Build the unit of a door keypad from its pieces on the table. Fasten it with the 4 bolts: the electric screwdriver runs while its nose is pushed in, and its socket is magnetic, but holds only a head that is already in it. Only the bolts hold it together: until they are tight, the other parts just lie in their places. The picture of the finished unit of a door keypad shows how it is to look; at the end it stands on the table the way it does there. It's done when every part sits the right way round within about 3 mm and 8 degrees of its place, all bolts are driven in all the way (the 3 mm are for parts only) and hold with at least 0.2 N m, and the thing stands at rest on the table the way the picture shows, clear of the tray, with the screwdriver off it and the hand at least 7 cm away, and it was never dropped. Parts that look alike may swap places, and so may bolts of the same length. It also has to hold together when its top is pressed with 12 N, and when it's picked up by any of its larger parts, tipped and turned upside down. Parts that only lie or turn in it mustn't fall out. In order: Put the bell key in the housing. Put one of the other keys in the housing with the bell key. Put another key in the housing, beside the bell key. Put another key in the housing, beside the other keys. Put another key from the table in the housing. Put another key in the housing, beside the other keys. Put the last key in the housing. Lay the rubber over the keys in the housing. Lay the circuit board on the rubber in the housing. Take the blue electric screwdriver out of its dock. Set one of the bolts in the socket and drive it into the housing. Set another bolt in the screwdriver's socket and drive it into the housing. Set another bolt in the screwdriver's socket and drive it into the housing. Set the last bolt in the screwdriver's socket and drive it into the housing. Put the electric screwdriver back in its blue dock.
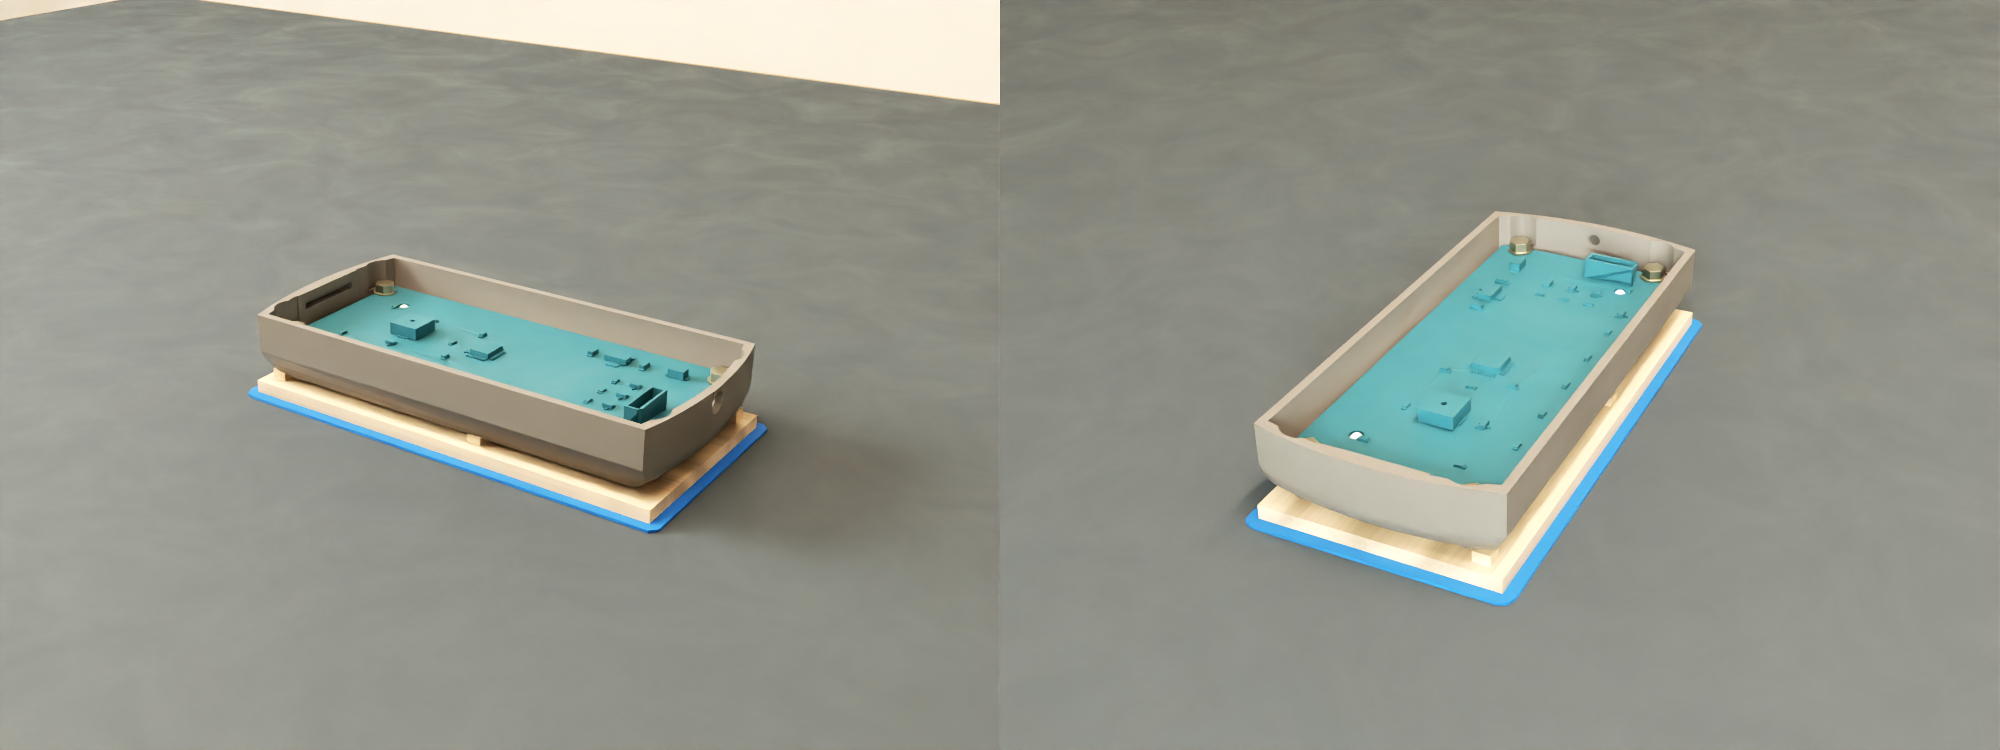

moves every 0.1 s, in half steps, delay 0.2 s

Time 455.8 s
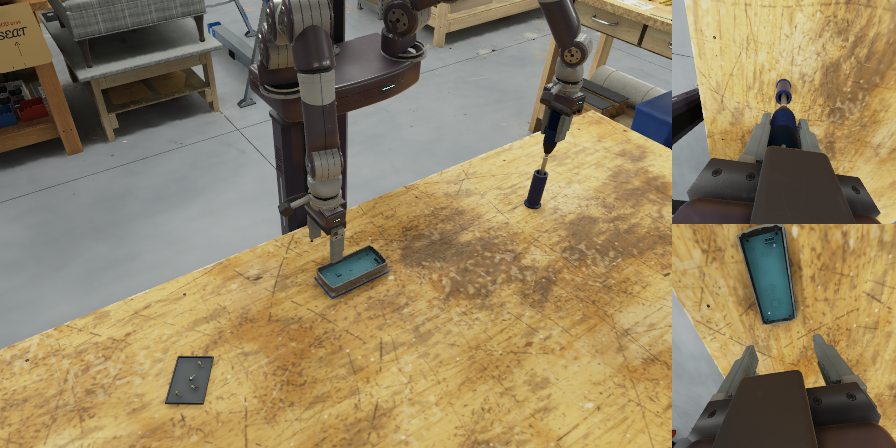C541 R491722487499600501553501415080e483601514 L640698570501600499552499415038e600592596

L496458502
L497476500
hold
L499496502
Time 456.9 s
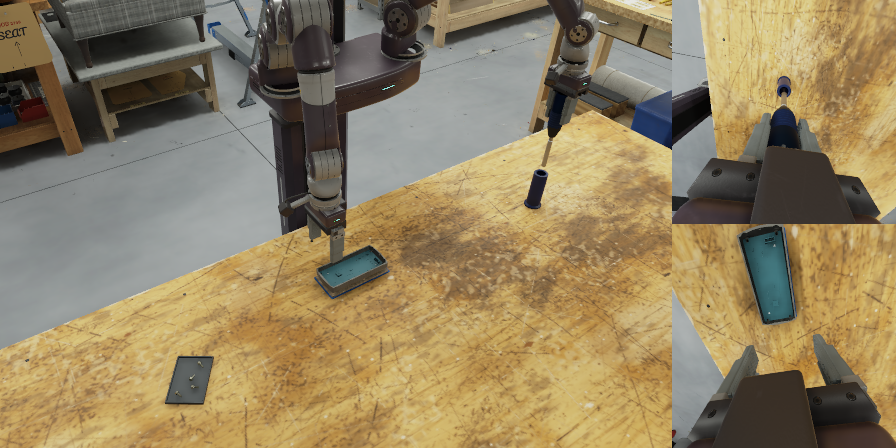C541 R491722487499600501553501415080e483601514 L640688570500600499553499415038e595585599

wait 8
B500498500
B499492500
L497494500 B499481500
B498469500
B498459500
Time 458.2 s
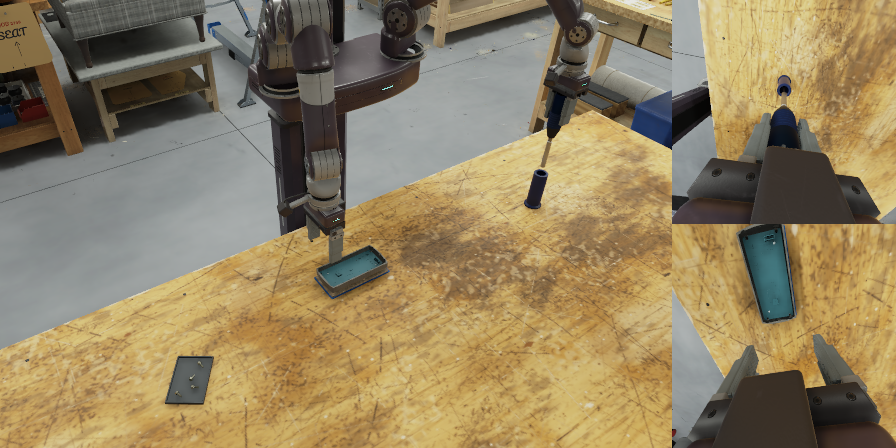C541 R491722487499600501553501415080e482601514 L640688570500600499552499415038e594585598

B497451500
B496443501
B496438501
B496434500
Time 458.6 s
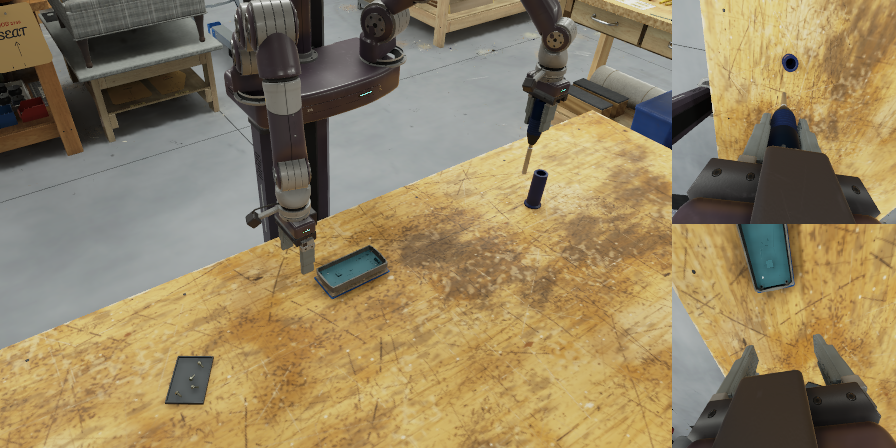C541 R473722477499600501553501415080e467601506 L622688560500600500552499415038e579585590

B496433500
B496434500
B496438500
B496443500
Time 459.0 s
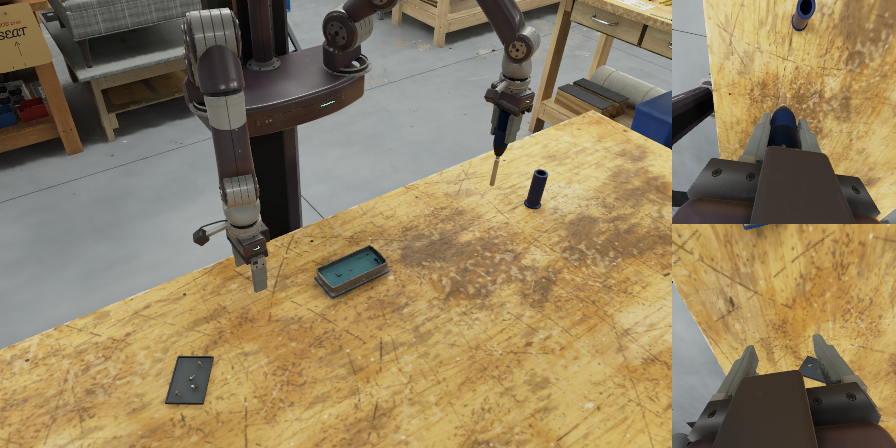C541 R448722464499600501553501415080e443601493 L597688547500600500553499415038e555585578

B497449500
B498457500
B498468500
B498479500
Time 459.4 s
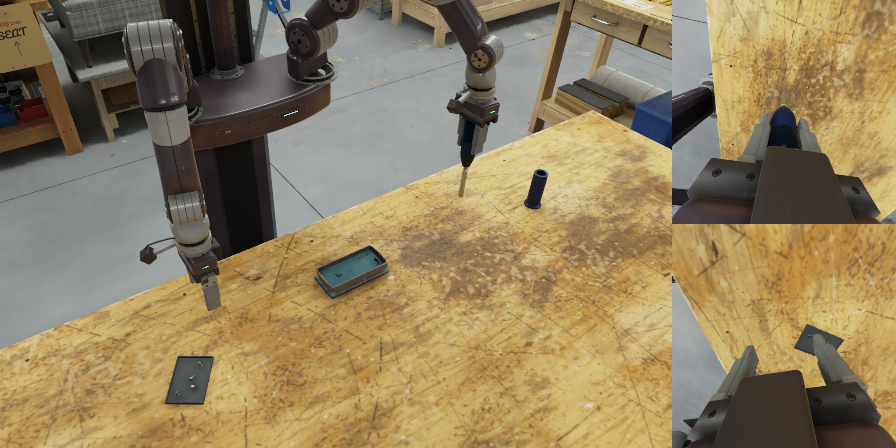C541 R429722453500600501553501415080e421601481 L577688537501600500553499415038e533585566

B499490500
hold
hold
hold
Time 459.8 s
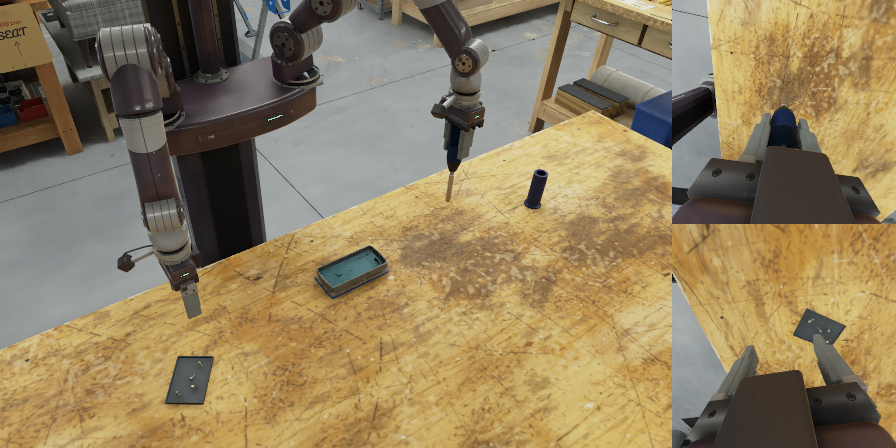C541 R420722449500600501553501415080e413601476 L568687532501600500553499415038e524585561

hold
hold
hold
hold
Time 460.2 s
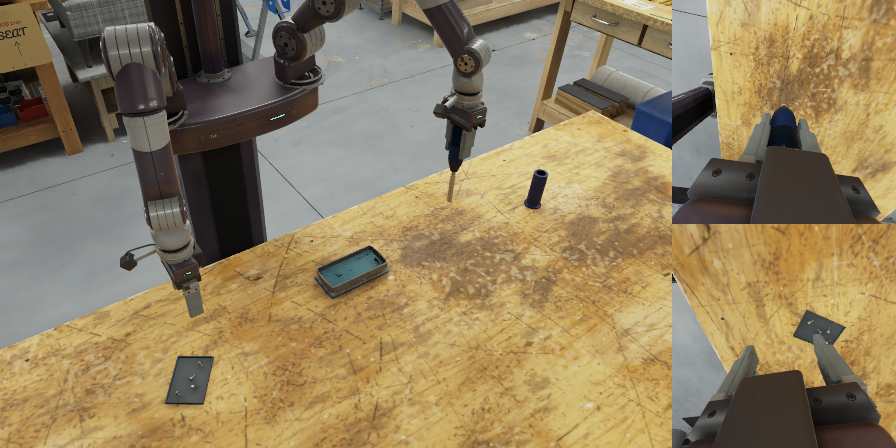C541 R421722449499600501553501415080e413601476 L569688532500600499553499415038e524585561

hold
hold
hold
hold
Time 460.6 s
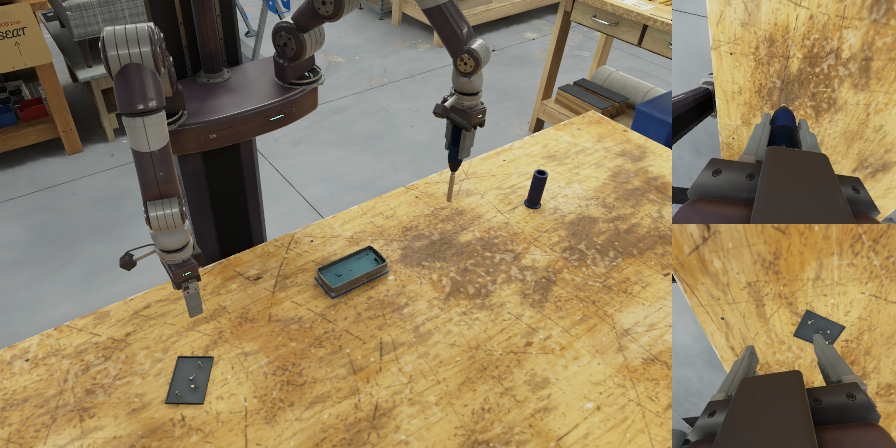C541 R420722449499600501553501415080e413601476 L569688532500600499553499415038e524585561

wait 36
R499498502500502500480
R498492496500512500500
R501486488500524500500
R504494478500532500500
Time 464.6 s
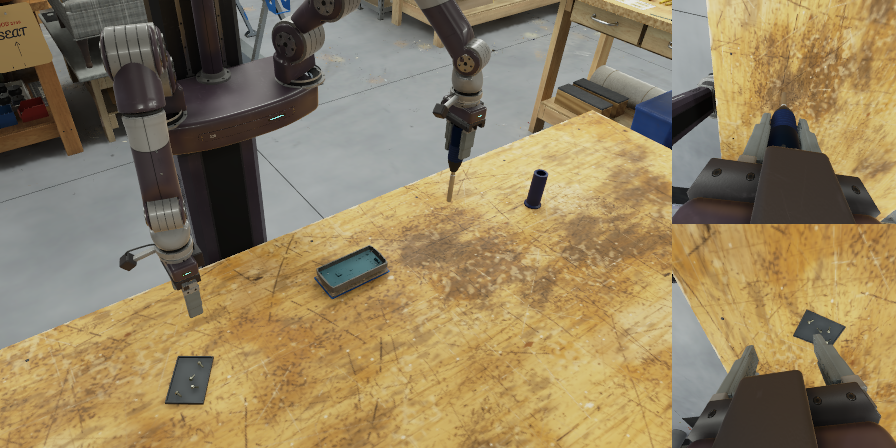C541 R420722449499600501553501415069e413601476 L569688532500600500553499415038e524585561

R508508469500534500500
R508522459500534500500
R511534451498534499500
R513544448498534499500
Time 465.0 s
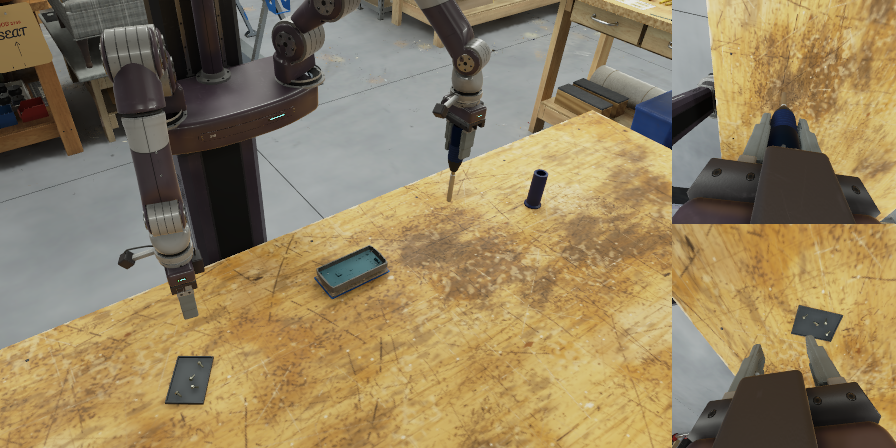C541 R421721445499600501537501407060e413602475 L569688532500600499553499415038e524585561

R514548446498534499500
R515554449498534499500
R515558452498534499500
R513556455498534499500
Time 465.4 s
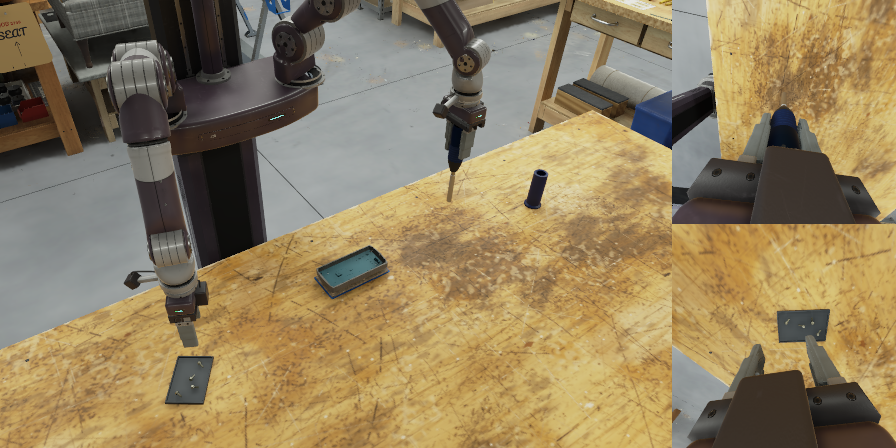C541 R424729435499600502512502401060e414615470 L569688532500600499553499415038e524585561

R510550463497534500500
R505542472497534500500
R503534482498532499500
R500518490497520498500
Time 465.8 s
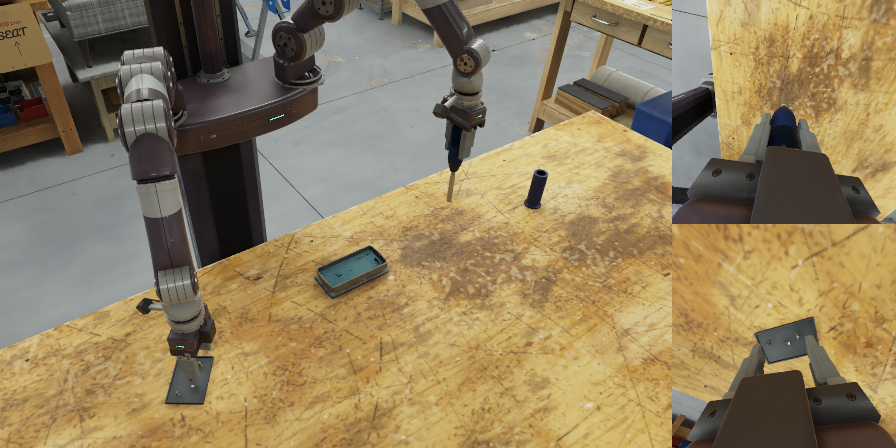C541 R427742423499600502483502401060e415631466 L569688532500600499553499415038e524585561

R498506499
hold
R499498502500500500500
hold
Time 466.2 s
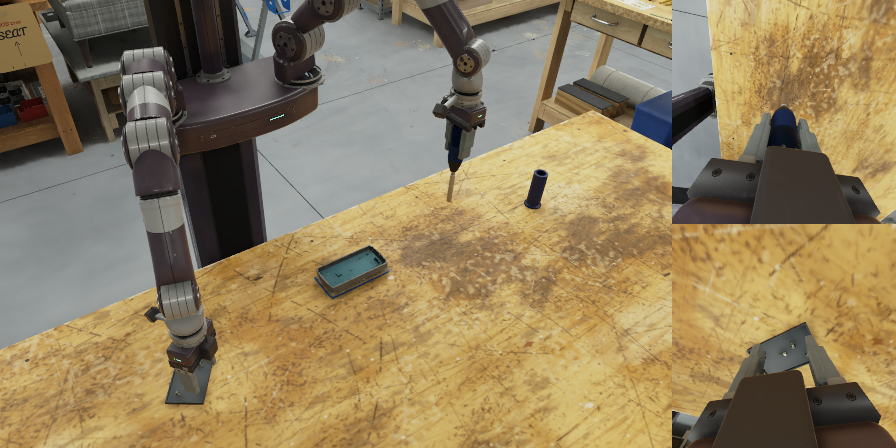C541 R428747421500600501468501405060e415638465 L569688532500600500553499415038e524585561

hold
hold
hold
hold
hold
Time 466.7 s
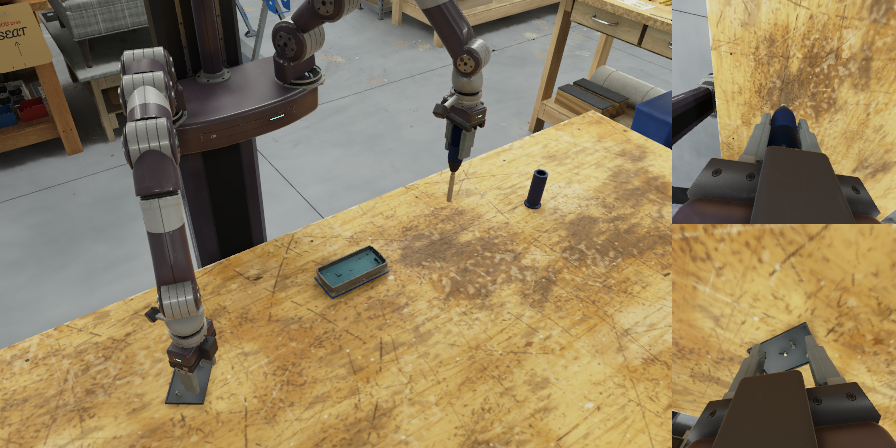C541 R428747421500600501468501405060e415638465 L569688532500600500553499415038e524585561

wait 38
R499498502500500500466
R499496502500512500500
R498492503500528500500
R497492505500536500500
R497492505500538500500
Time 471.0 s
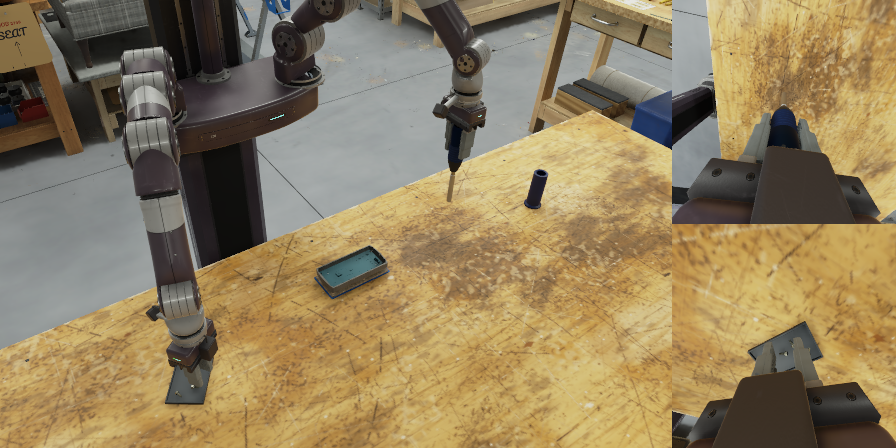C541 R428747421500600501462501407026e415638465 L569688532500600500553499415038e524585561

R495492507500538500500
R494494508500538500500
R493496510500538500500
R491496509500538500500
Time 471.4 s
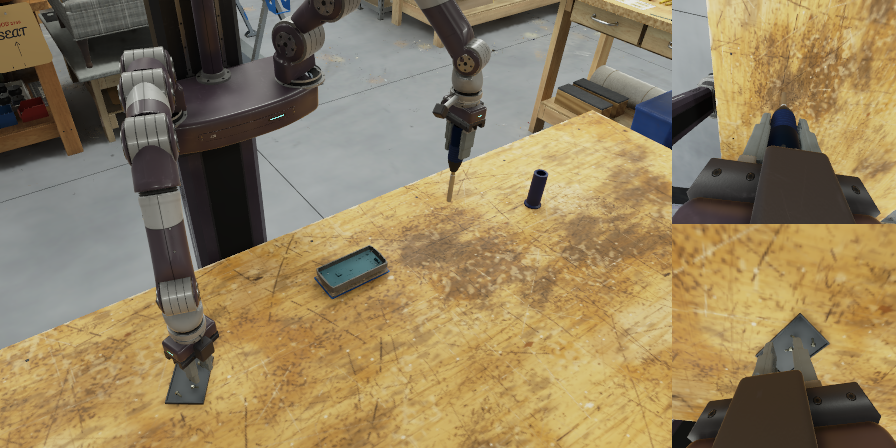C541 R427746422500600501438501422026e415636465 L569688532500600500553499415038e524585561

R491498509500538500500
R493500510500536500500
R492502511500536500500
R492502511500538500500
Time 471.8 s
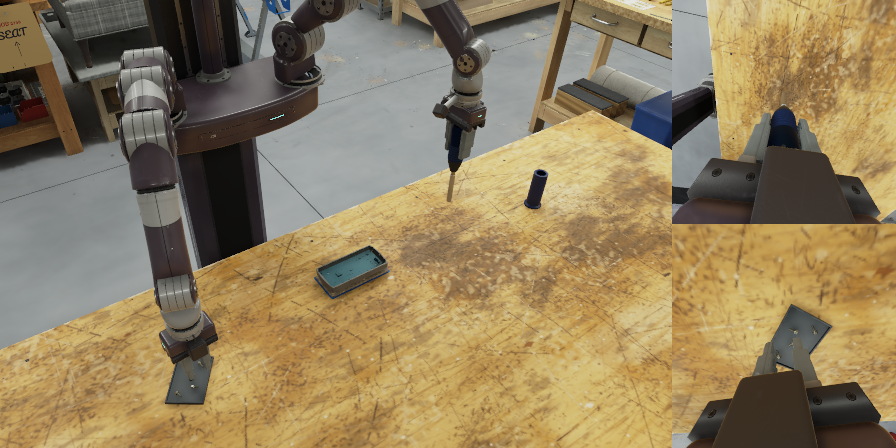C541 R426746423500600501420500440026e415634465 L569688532500600500553499415038e524585561

R492502511500538500500
R490504510500538500500
R492506511500538500500
R492506511500536500500
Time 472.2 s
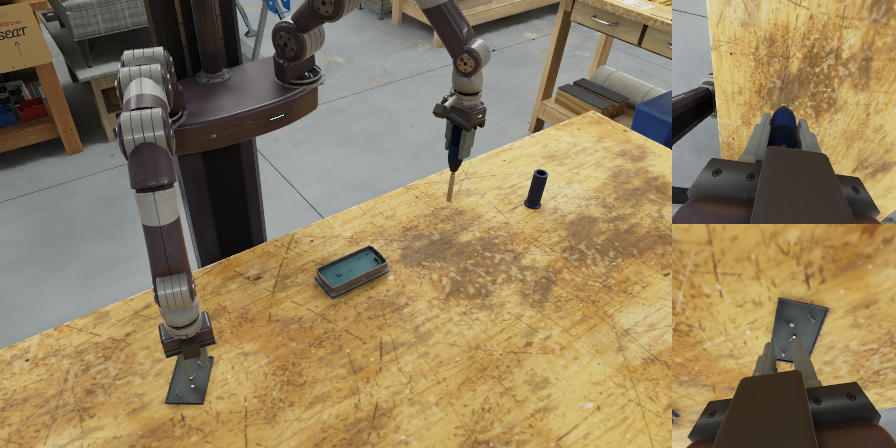C541 R425746425500600501406500465026e414633465 L569688532500600500553499415038e524585561

R493506510500536500500
R493508510500538500500
R494510508500538500500
R495510507500538500500
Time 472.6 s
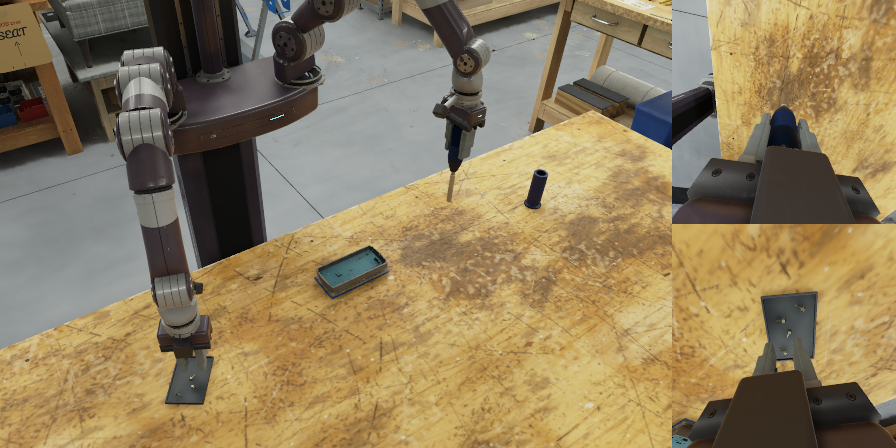C541 R423748427500600501400500496026e414633465 L569688532500600500553499415038e524585561

R497512505500538500500
R498512503498538499500
R498506503498526499500
R498500503500510500500
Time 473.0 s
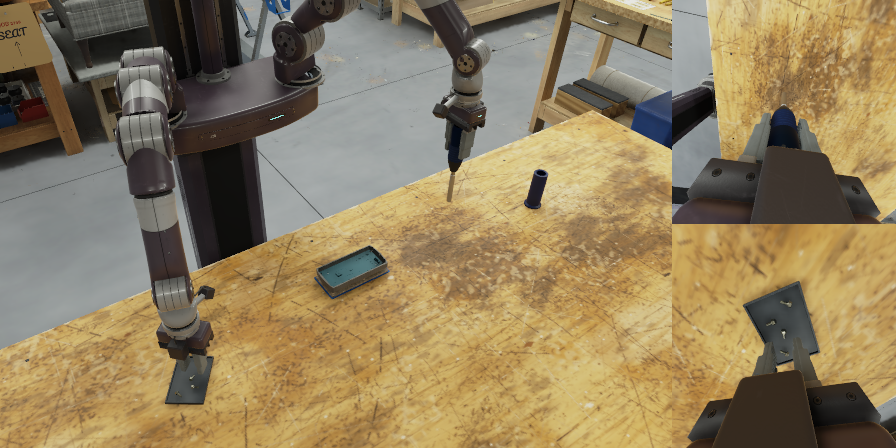C541 R423751428500600502403499525026e413635465 L569688532500600499553499415038e524585561

R499498502
hold
hold
hold
hold
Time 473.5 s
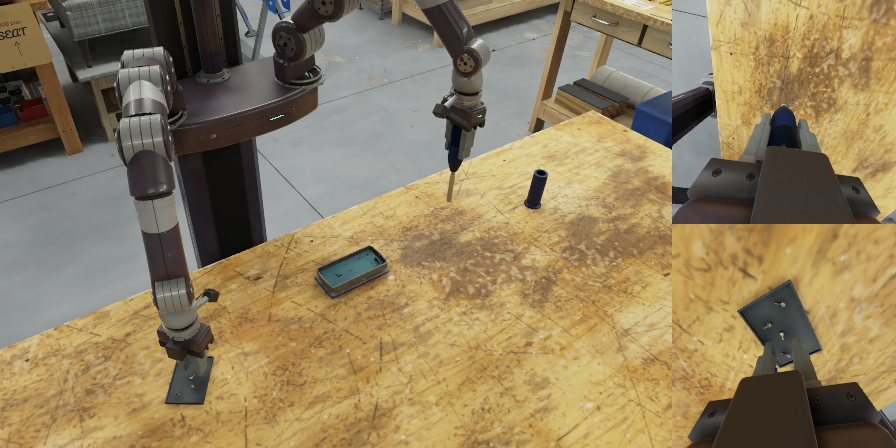C541 R423752428500600501406499533026e413636465 L569688532500600500553499415038e524585561

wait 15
R499498502500500500482
R499502502500498500500
R499506502500496500500
R499508502498496499500
R497508500498496499500
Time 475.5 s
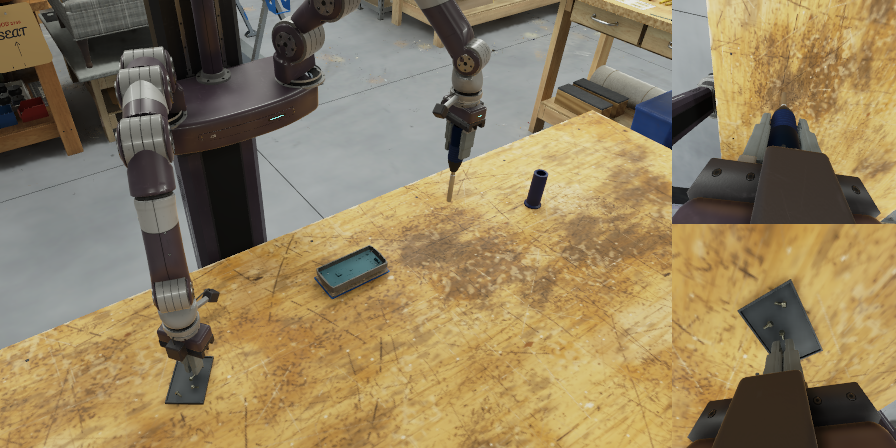C541 R423752429500600501405499532006e413636465 L569688532500600499553499415038e524585561

R497506500
R497504500500498500500
R499504502500498500500
R499506502
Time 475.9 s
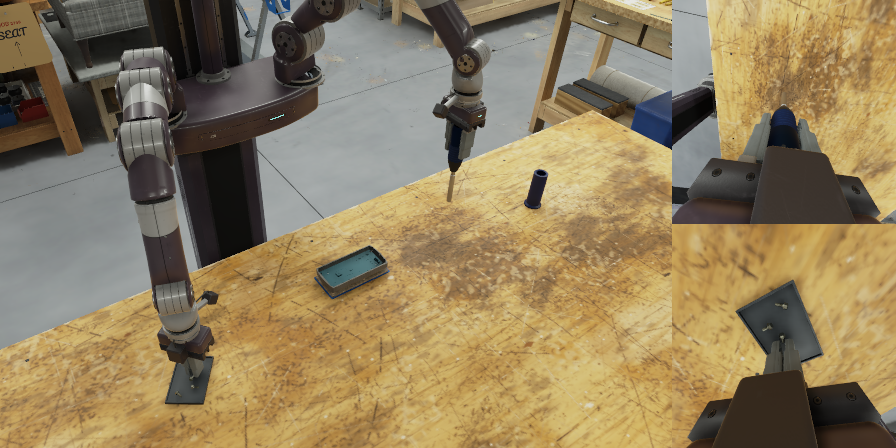C541 R423754428500600501404500529006e413638465 L569688532500600500553499415038e524585561

R499506502
R499504502
R499502502
R497504500500500500494
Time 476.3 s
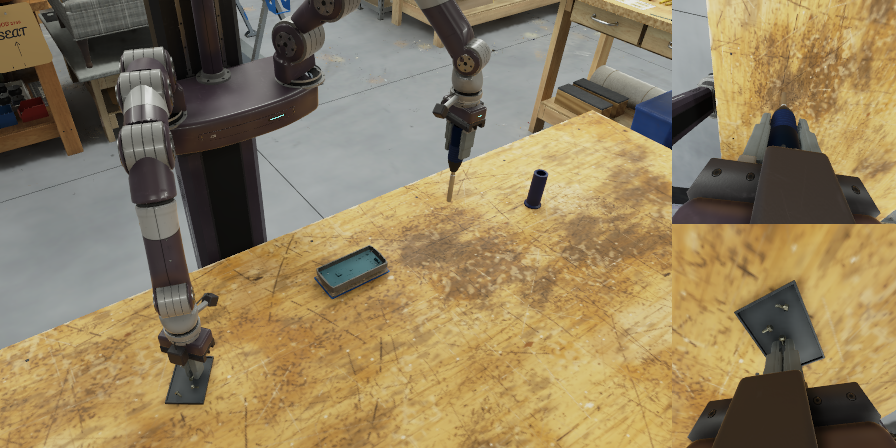C541 R423756429500600501404499529006e413640465 L569688532500600500553499415038e524585561

hold
R499498502
hold
hold
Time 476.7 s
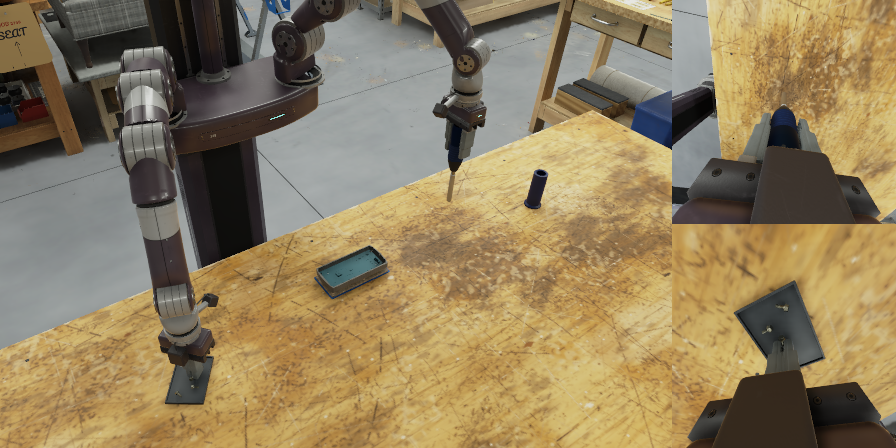C541 R423756428500600501404499529003e413640465 L569688532500600499553499415038e524585561

hold
hold
hold
hold
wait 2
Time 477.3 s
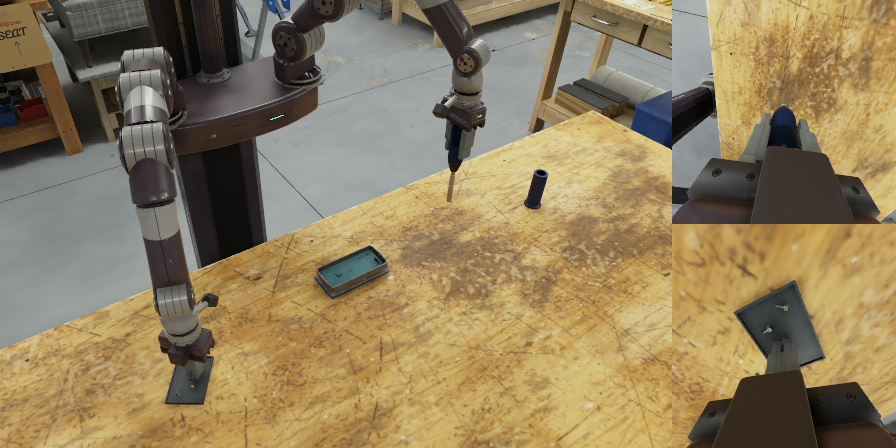C541 R423756428500600501404499529003e413640465 L569688532500600500553499415038e524585561

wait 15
R499494502 L496496502500504500500
R497476505 L488496496500518500500
R490458510496496502500 L475494490500530500500
R477454525488486506500 L457494484500536500500
R468458538481478509500 L440492477500536500500
R470460545478474499500 L421490466500536500500
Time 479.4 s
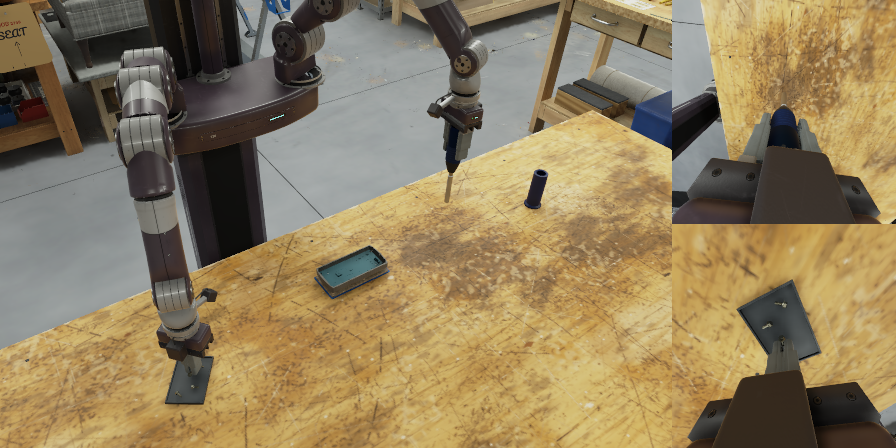C541 R422751429499600500404499528003e413635465 L567688531500600500542500409038e523584560

R479466544481472489500 L410488458499536502500
R487472532480472486500 L405490454499534502500
R496476519479474488500 L405490454499532502500
R510480510479474488500 L404490456500530500500
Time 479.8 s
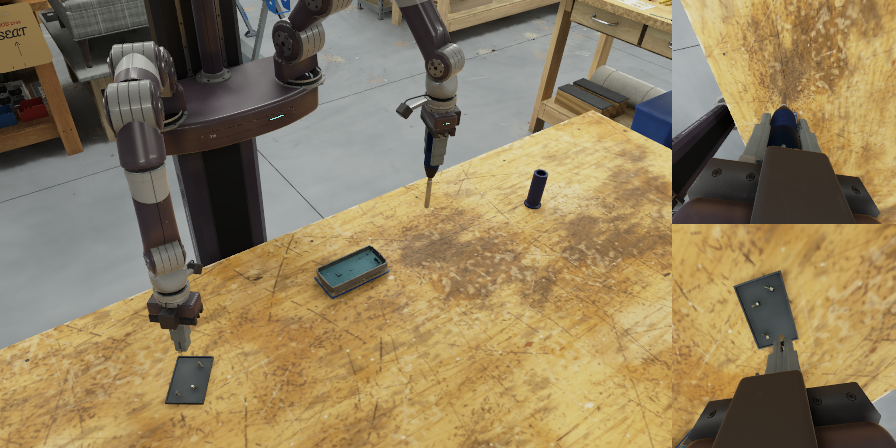C541 R417744436500599486401501512003e410620469 L554687525501600500519500402038e514580557

R523484502480472486500 L404490456500528500500
R536484501484470484500 L404492456500526503500
R543484506488468482500 L404492456500526503500
R547484517491468481500 L404490456499526502500
